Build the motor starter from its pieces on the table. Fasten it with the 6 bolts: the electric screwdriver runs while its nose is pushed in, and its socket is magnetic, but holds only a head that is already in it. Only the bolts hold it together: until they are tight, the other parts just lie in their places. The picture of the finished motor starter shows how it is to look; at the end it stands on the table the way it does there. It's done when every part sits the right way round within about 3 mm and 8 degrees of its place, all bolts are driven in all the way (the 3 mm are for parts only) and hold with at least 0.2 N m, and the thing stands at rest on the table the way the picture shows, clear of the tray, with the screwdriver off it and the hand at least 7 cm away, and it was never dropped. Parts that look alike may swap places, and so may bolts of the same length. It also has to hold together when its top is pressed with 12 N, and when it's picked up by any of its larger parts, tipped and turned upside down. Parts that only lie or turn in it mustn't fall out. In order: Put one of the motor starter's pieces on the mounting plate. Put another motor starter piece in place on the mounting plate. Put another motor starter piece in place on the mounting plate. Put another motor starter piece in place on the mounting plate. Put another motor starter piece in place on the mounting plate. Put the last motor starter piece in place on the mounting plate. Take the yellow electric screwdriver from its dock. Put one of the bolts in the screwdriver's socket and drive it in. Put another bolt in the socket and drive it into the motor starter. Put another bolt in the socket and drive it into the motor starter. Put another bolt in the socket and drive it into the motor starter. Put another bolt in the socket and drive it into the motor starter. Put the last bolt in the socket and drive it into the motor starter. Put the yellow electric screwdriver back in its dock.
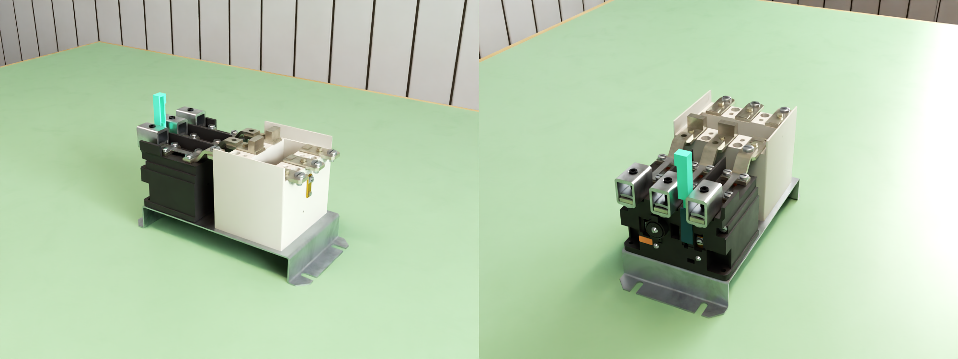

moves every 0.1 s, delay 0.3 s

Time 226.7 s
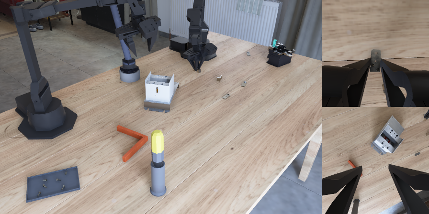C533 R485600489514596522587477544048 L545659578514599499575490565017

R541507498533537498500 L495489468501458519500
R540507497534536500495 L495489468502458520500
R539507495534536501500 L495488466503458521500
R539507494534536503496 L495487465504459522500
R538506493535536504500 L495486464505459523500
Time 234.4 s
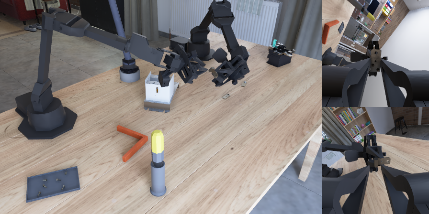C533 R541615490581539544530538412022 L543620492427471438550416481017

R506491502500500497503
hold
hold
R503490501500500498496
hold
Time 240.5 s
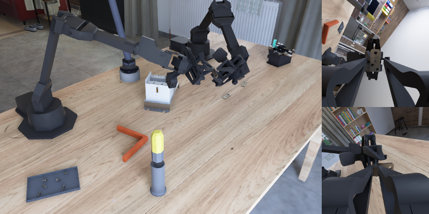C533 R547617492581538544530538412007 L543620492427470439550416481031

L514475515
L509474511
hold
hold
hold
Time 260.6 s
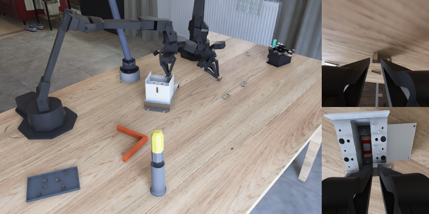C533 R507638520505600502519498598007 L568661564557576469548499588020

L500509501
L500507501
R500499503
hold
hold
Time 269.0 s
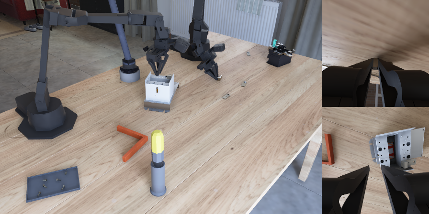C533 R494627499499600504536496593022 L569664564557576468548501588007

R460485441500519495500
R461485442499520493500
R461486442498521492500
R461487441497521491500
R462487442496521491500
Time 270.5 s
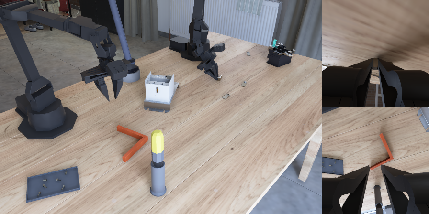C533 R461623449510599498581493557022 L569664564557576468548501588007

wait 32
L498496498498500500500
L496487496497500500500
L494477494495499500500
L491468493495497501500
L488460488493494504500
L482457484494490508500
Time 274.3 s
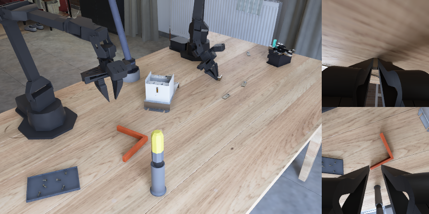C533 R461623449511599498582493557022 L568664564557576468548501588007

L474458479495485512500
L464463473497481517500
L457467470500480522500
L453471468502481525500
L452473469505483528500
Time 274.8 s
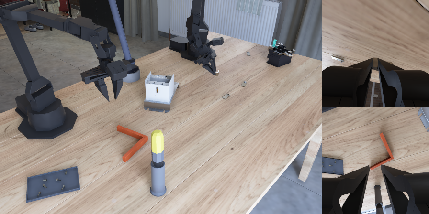C533 R461623449511599498582493557022 L564655562556578472539505592007

L451471468506485530500
L451469468507487532500
L450467469508490534500
L449465470508494536500
L449463471507497537500
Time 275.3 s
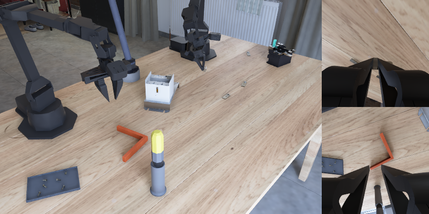C533 R461623449511599498582493557022 L545644550529595489511508599007

L448462471506501538500
L447462470505505539500
L446465468504508540500
L445471466503512541500
L447480466502513540500
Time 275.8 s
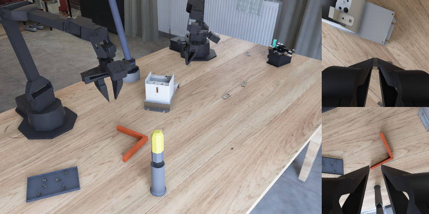C533 R461623449511599498582493557022 L527633540487599501502500600007

L452492468501514537500
L461502473500512532500
L470510480499510524500
L480512487499506516500
L488511494499504509500
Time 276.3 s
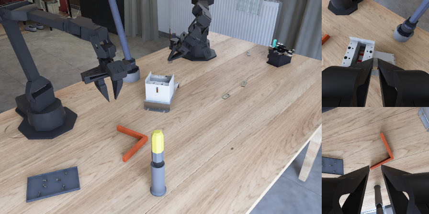C533 R461623449511599498582493557022 L505626527437577513520499598007

L493507498500502505500
hold
hold
hold
hold
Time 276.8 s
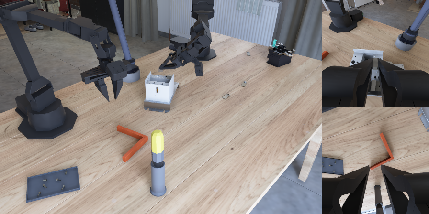C533 R461623449511599498582493557022 L498633524426565520527501596007

hold
hold
hold
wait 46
L498494499
L498496500
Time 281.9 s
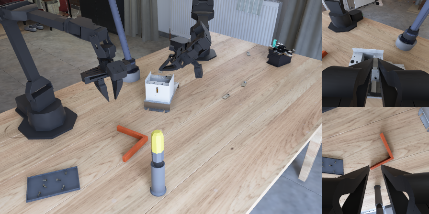C533 R461623449511599498582493557022 L498634524426564520527501596007

L498498500
L499501500499501501500
L500502500
L500503499499501501500
L501503499498502501500
L501502499
L501501498
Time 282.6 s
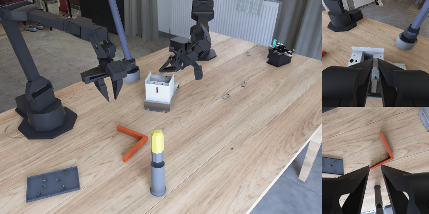C533 R461623449511599498582493557022 L498636524426564521528501596007

L500499498
hold
hold
hold
hold
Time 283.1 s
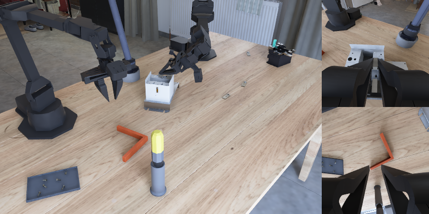C533 R461623449511599498582493557022 L498638524426564522530502596007

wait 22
L501494498
L501495498
L502496499
hold
L502497499
L502497498
L501496498498500501515
hold
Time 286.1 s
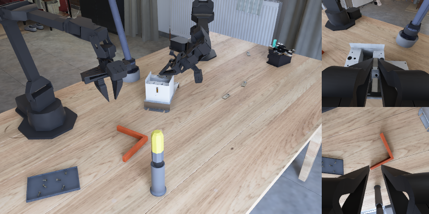C533 R461623449511599498582493557022 L499639524426564522530502595007

hold
hold
hold
hold
hold
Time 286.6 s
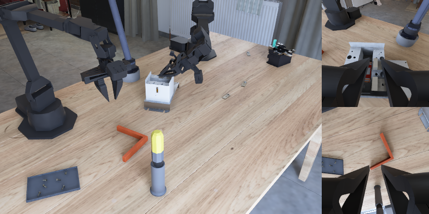C533 R461623449511599498582493557022 L499639524426564522530502595022

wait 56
L500482498497500501500
L501469497494500501500
L506460497
L512455498493501500505
L525455503493503499500
L537457509492505498500
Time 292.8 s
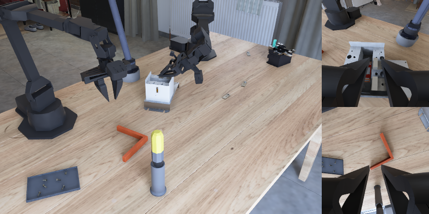C533 R461623449511599498582493557022 L499639523426564522530502595022

L549460514491507497500
L556464519490509495500
L561470523491510495500
L563475525492510495503
L564478526493510495500
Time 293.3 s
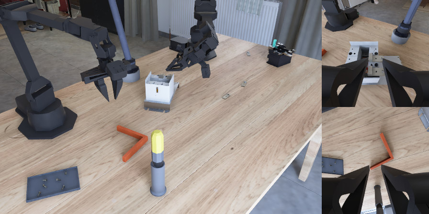C533 R461623449511599498582493557022 L508633525429566524535504594027

L564479527493509495503
L563479528493509495500
L563479529494508495500
L564481530494507496500
L565482532494507496504
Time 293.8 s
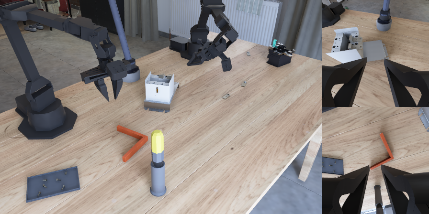C533 R461623449511599498582493557022 L532631534437572530548506588033

L565484532494506496500
L563486531494505496500
L561487530494505496500
L559487531494504496505
L559486533494504496500
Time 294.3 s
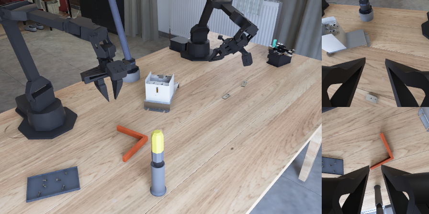C533 R461623449511599498582493557022 L556631545444575534558506581037

L560486534494503496500
L560486535494503496500
L559486536493503496504
L558486537493502495500
L557487538492502494500
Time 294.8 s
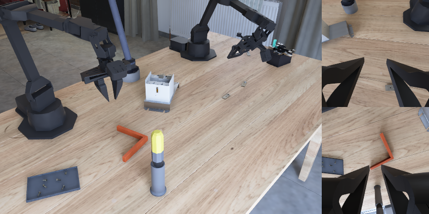C533 R461623449511599498582493557022 L582633557448578535564508577042

L557485539492502493500
L558483538491502492504
L558483538491502492500
L558485538491502491500
L558490538492503491500
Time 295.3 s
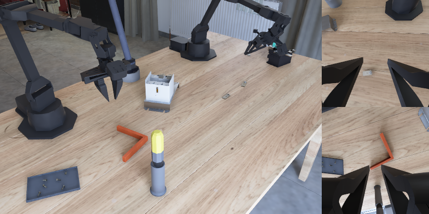C533 R461623449511599498582493557022 L602634569452581533567510573046

L557495538493504492500
L556496538494504491500
L556497538494505490505
L556497539495505490500
L556496540495506489500
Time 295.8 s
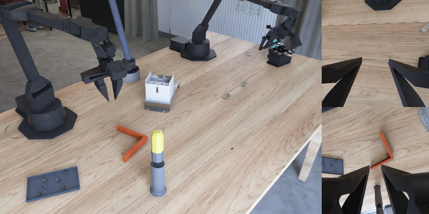C533 R461623449511599498582493557022 L625634586460587529572511569050

L555495542496507488497
L555495544497507488500
L551496542498507488500
L546498539498507489500
L535497531499506489500
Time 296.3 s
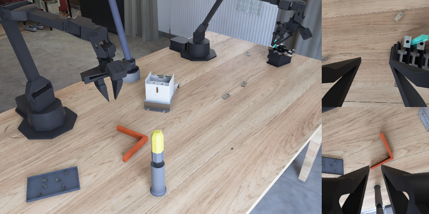C533 R461623449511599498582493557022 L645634601473592527579506561052

L524495524499504490500
L513496515
L505497510498502495500
L501494505498501496500
hold
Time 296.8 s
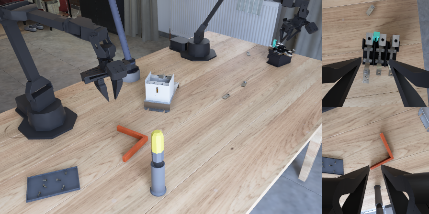C533 R461623449511599498582493557022 L659636614486595527584497554052

hold
L501484501
L501483501
hold
hold
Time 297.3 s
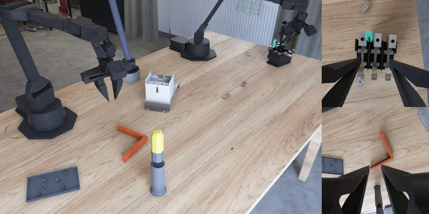C533 R461623449511599498582493557022 L660639616486595528585497553052

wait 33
L501487501499500496500
L500496501499500498500
L500503502500500500503
L500508502501501500500
L500511502501501500496
L500515503501501501500
L500514503
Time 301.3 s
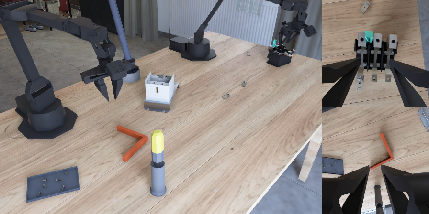C533 R461623449511599498582492557022 L660640616486595528585497553055

L499513503501500500500
L499510504
L500506504500499499500
L500503503
hold
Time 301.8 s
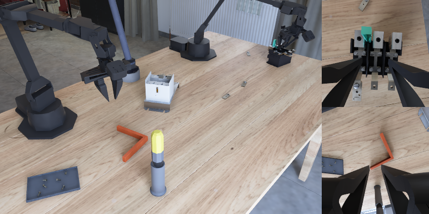C533 R461623449511599498582492557022 L659646617485594529585498552048

hold
hold
L501497501500499499460
L501497501500499499460
L501497501500500499460
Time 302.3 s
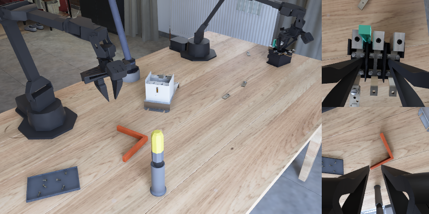C533 R461623449511599498582492557022 L659648617485594529585498553048

L501497501500500499463
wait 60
L502491500499500498500
L503477499498500495500
L504465499497499493500
L504458499
L503452498
L501449496497501492500
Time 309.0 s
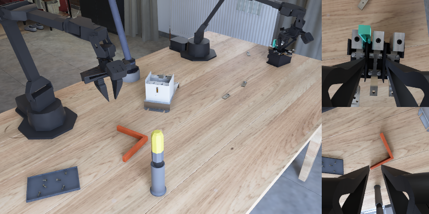C533 R461623449511599498582492557022 L659648617484594529585498553036

L496448492
L488450487498501493500
L481451481498502494500
L475452475
L469456471497503494500
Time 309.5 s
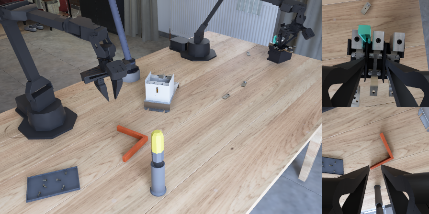C533 R461623449511599498582492557022 L657641616484594529585498553036

L463461467497504494500
L458466465496505494500
L455470463496506495500
L453472463496507495500
L453473465496507495500
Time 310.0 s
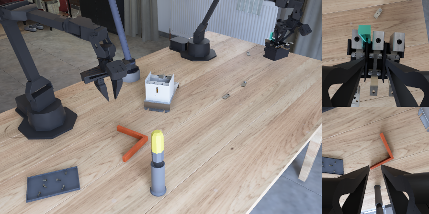C533 R461623449511599498582492557022 L646634605486594530587497550036

L452473467496507495500
L450473468496508495500
L448474468496508496500
L448475468495509496500
L448476469495509496500
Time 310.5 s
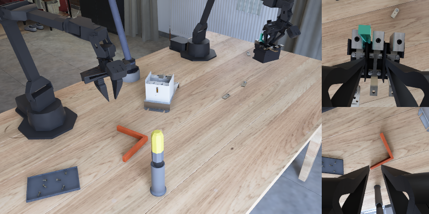C533 R461623449511599498582492557022 L630631593488594531590497543036

L448476470495510496500
L448476471495510497500
L447476472495511497500
L447476473495511497500
L446474472494511497500
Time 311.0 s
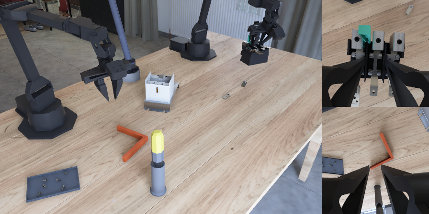C533 R461623449511599498582492557022 L611629580493595531594496533036

L446476471494511498500
L446482471496511499500
L445487470497511499500
L443489472497511499500
L442492473498511499500
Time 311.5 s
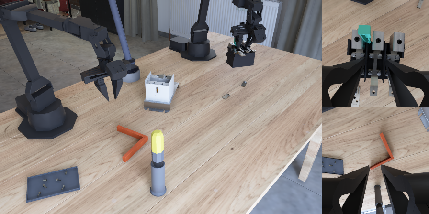C533 R461623449511599498582492557022 L589627568498595531598496518036

L441491476498511500500
L441490478498511500500
L442489480497511500500
L443490481497510500500
L444491482497510500500
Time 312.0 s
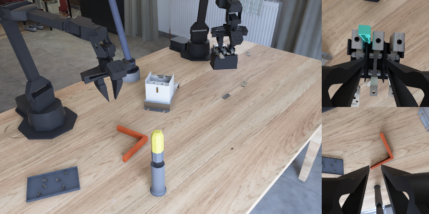C533 R461623449511599498582492557022 L570626560502595531600496505036

L444493482497510500500
L441494482497509500500
L439494482497509500500
L437494484497509501500
L437494487498509501500
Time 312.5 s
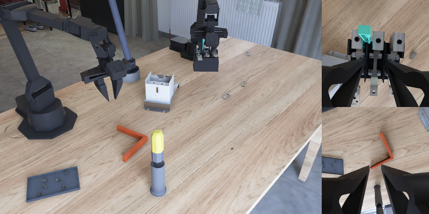C533 R461623449511599498582492557022 L546626552507595529599496491036

L437496490498508501500
L438498493497507501500
L443499494497506501500
L450498495497506501500
L458496496497505501500
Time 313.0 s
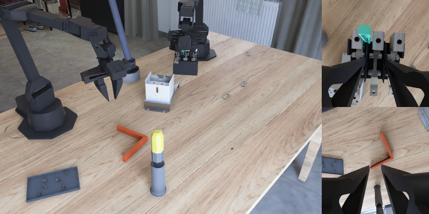C533 R461623449511599498582492557022 L523627547510596528598496480036

L467494497498504501500
L475493498
L484492499498502502500
L490491499
hold
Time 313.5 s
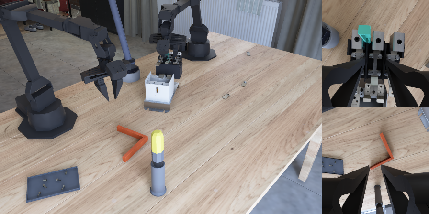C533 R461623449511599498582492557022 L508630546512596527597495474036

hold
L498489499497500501500
hold
hold
hold
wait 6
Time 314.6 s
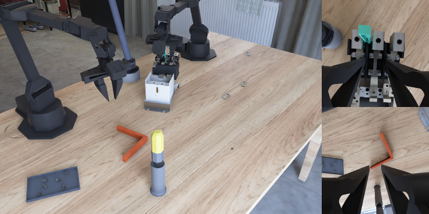C533 R461623449511599498582492557022 L506631546512596527596496473036

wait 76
L499489499
L499491497
L499493495
L499495494497500502500
L500498492
L500500491
L500502490497501502500
L499503490
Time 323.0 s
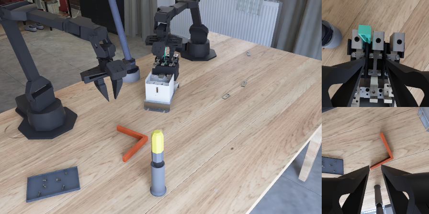C533 R461623449511599498582492557022 L505632545512596527596496473036

L499504491
L500504494498500501500
L501501495498500500500
L501499497
hold
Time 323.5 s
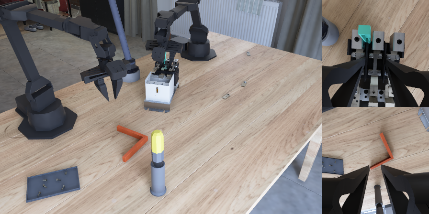C533 R461623449511599498582492557022 L505637542511596527596496473036

hold
hold
hold
hold
hold
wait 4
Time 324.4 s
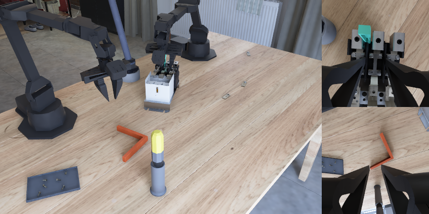C533 R461623449511599498582492557022 L506639542512596527596495473036

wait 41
L499490498
L497490497
L497491497
L497491498
L497492499
L497493500
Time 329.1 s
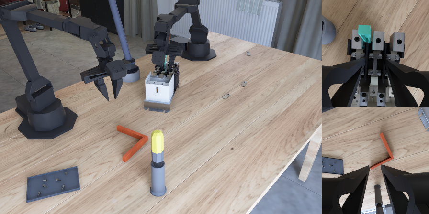C533 R461623449511599498582492557022 L505640542512595527596495473036

L497494500
hold
L498492501
hold
L498491500
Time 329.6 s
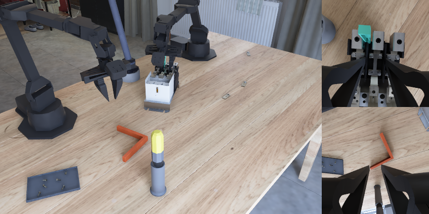C533 R461623449511599498582492557022 L505641542512595527596495473036

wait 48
L498491500498500501514
L498491500498500501511
hold
hold
hold
hold
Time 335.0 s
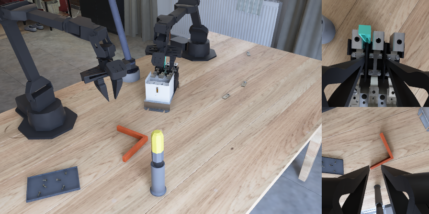C533 R461623449511599497582492557022 L505641542512595527596495473045

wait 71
L498486500497500502500
L498475499495500503500
L498465498493500503500
L499456497492500504500
L503448494490500504503
L511446491489502505500
L523449487489504505494
